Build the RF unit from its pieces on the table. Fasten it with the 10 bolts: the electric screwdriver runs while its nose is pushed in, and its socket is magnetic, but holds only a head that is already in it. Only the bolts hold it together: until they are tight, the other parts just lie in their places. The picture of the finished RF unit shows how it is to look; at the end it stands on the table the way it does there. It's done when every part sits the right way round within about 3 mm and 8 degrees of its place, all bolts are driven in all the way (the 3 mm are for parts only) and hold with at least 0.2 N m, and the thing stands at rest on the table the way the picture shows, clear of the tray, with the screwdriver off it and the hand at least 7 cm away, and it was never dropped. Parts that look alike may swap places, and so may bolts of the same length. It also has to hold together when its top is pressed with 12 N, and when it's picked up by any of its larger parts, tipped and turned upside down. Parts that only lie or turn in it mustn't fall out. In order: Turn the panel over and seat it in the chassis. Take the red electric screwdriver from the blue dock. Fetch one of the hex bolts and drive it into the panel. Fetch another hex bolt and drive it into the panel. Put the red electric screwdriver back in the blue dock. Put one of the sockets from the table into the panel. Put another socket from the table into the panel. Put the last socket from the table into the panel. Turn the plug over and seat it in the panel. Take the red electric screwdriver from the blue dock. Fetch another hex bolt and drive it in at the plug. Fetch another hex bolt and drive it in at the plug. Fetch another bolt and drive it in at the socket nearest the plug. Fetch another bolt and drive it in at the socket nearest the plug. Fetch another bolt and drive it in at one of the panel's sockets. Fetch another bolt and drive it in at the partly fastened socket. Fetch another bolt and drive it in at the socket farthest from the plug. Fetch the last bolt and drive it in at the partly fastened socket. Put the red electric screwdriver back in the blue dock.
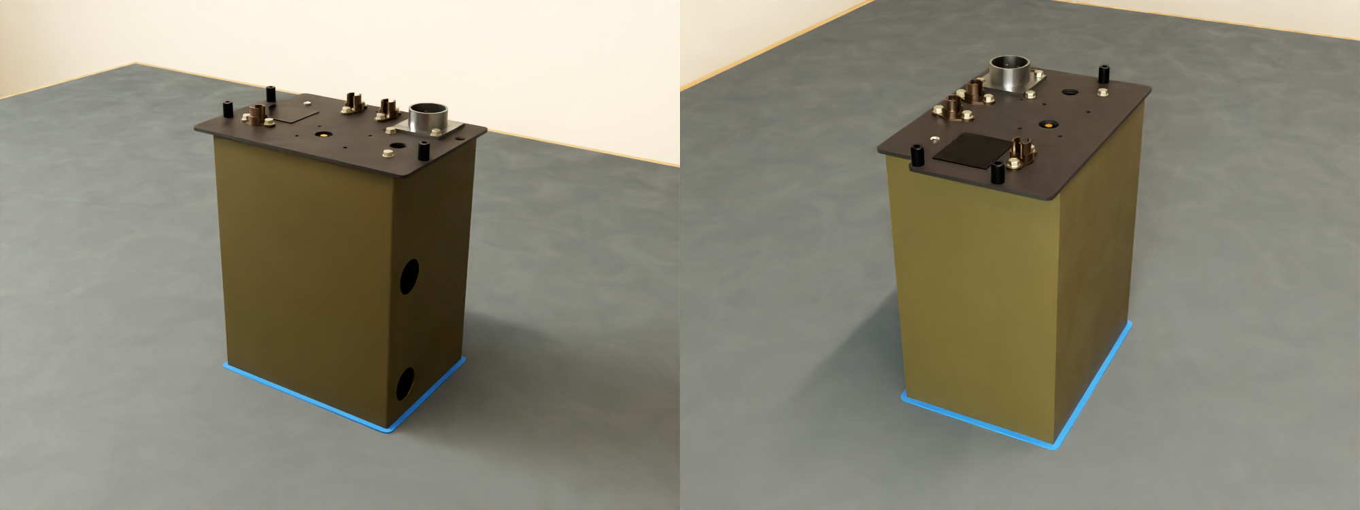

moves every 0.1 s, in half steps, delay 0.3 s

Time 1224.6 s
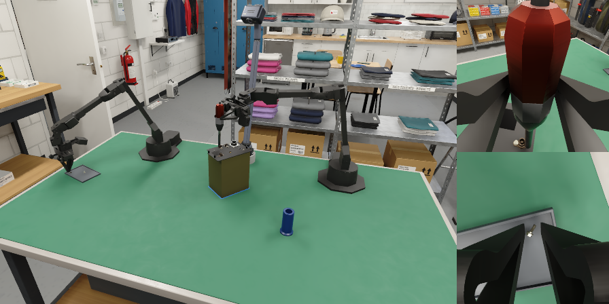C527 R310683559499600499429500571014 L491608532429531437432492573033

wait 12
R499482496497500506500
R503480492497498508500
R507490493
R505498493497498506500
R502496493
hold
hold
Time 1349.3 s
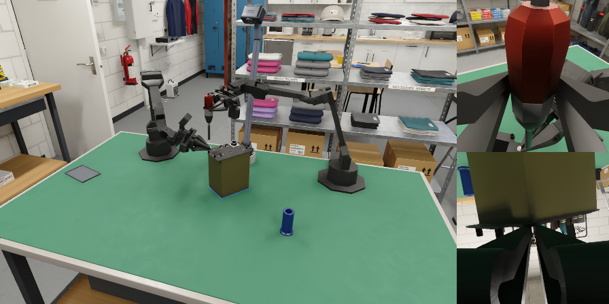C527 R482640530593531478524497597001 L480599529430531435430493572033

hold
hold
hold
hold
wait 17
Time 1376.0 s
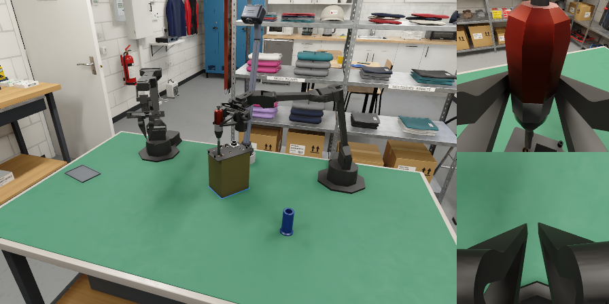C527 R417630537503596471401499484009 L491607512439531427422494563033

L503470500
L501470501
hold
hold
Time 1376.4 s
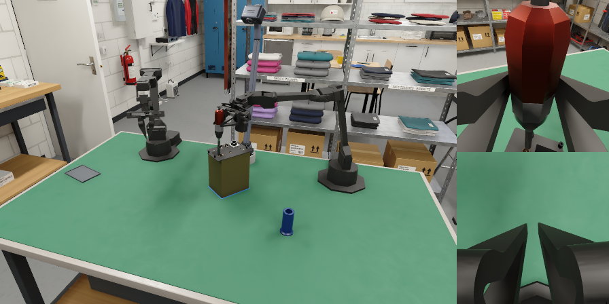C527 R417630537503596471401499484009 L491607511439529427422493562033

hold
hold
hold
hold
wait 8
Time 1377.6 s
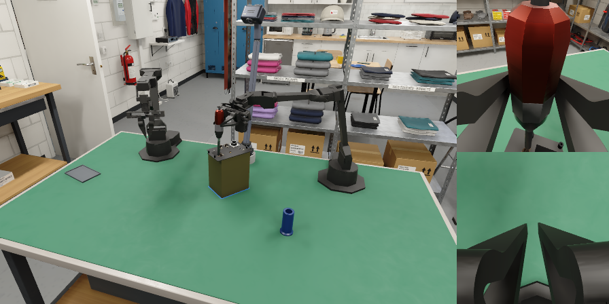C527 R417630537503596471401499484009 L491607511439529427422492562033

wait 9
L504474502
L510482505
L514494503
L516510499
L514516495
L510514496
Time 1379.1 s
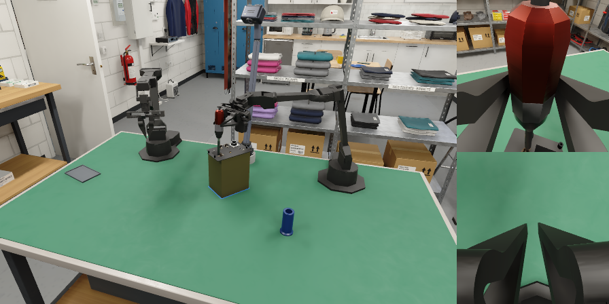C527 R417630537503596471401499484009 L491607511438528426422492562033

hold
hold
hold
hold
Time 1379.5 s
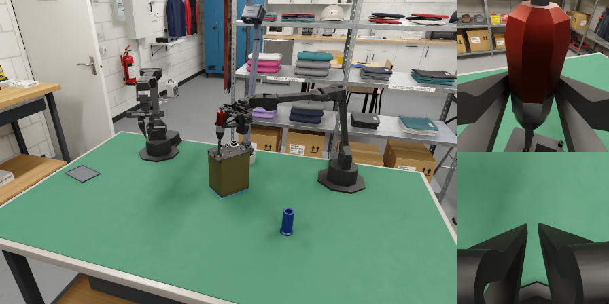C527 R417630537503596471401499484009 L492608512437526427423490563033

L506512495
hold
hold
hold
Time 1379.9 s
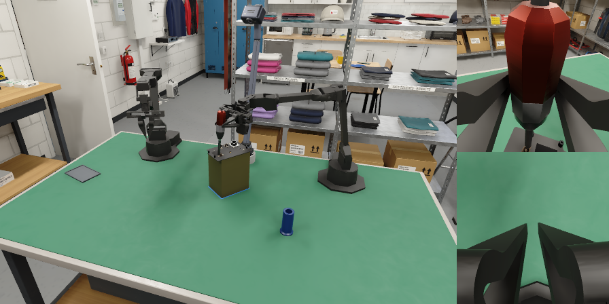C527 R417630537503596471401499484009 L492608512437525427423491563033

hold
L503512494
hold
hold
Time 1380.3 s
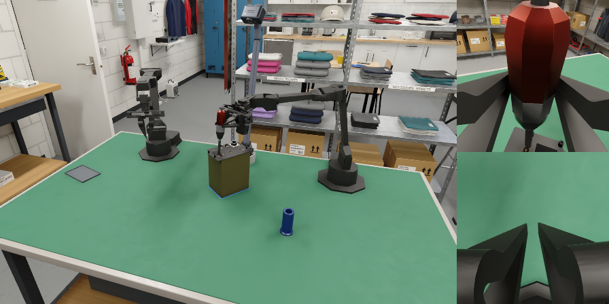C527 R417629537503596471401499484009 L493608512437525427423491563033

hold
hold
hold
hold
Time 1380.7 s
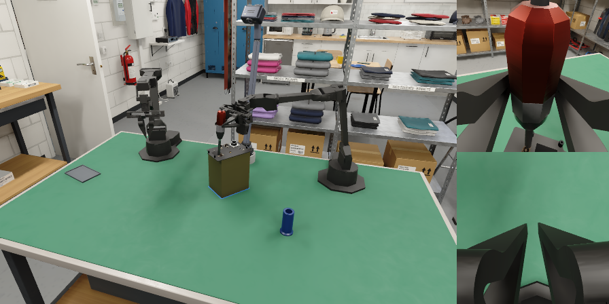C527 R417629537503596471401499484009 L493608512437525427423491563033

hold
hold
hold
L502512493
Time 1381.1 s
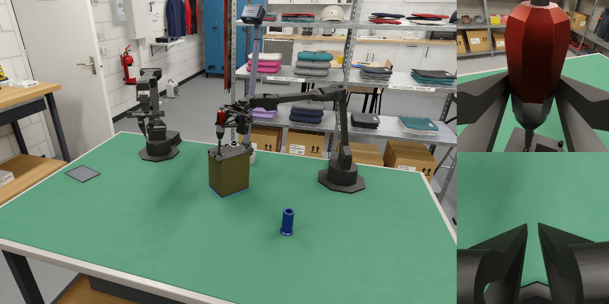C527 R417629537503596471401499484009 L493608512437525427423491563033

hold
hold
hold
hold
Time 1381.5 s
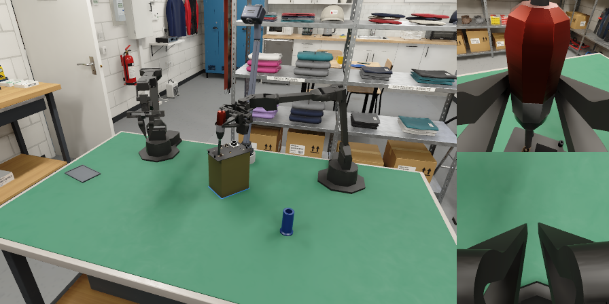C527 R417629537503596471401499484009 L493608512437525427423491563033

hold
hold
hold
hold
